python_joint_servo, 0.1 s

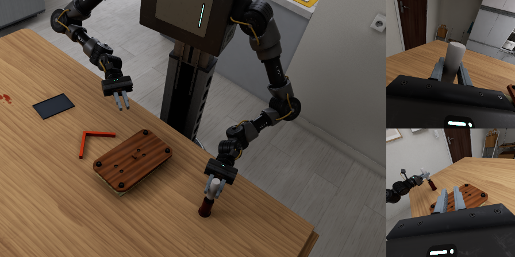R joints 22 42 -75 126 20 -24 34, 436 -49 232, 66 73 -18, 73 -68 -7, 16. L joints 0 40 -40 98 42 -10 35, 556 385 159, 100 7 -5, 7 -100 1, 30. Torso joints 834. Base. Camera 1307 457 1250, -66 -17 -73, -42 89 17
right.servo_j([0.385, 0.727, -1.303, 2.193, 0.343, -0.413, 0.602])
right.gripper.move(0.016)
left.servo_j([-0.008, 0.702, -0.691, 1.716, 0.727, -0.183, 0.612])
left.gripper.move(0.030)
torso.move(0.834)
base.move(0.000, 0.000, 0.000)

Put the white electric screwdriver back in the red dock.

right.servo_j([0.384, 0.727, -1.303, 2.193, 0.343, -0.412, 0.601])
left.servo_j([-0.010, 0.703, -0.691, 1.719, 0.728, -0.184, 0.611])
left.gripper.move(0.000)
